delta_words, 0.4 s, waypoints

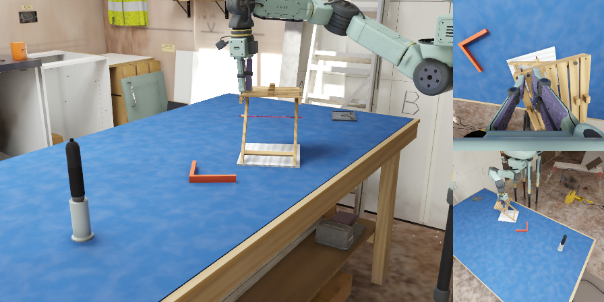R 50 299 1541, 4 100 -1, 41 0 91, 12. Base. Camera 529, 0 32 95, 100 1 0

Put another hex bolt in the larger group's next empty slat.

R right 22 up 18 away 26 ccw 7 open 3 B500500500
